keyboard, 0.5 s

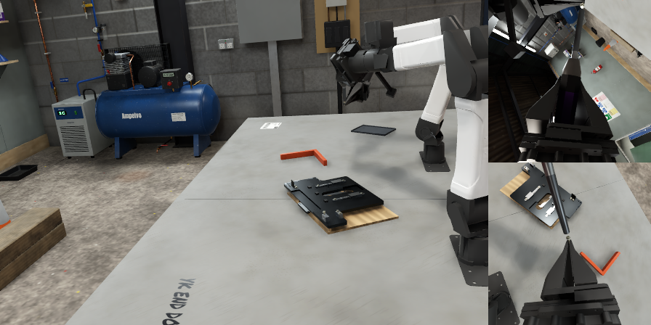R 283 319 1434, -52 70 -49, -83 -28 48, 2. L 256 222 1333, -50 12 86, -67 57 -47, 30. Camera 540, -3 32 95, 100 10 0

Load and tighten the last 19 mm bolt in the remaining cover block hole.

R> a1 r3 s3 k1 x2 L> x10
